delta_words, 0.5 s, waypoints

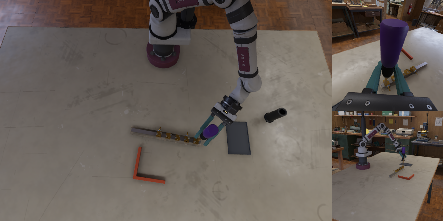R 136 624 92, -56 50 -66, -76 0 64, 29. Camera 781, 1 95 30, 100 -1 0

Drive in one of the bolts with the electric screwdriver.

R left 1 down 5 near 1 tipaway 0 close 29
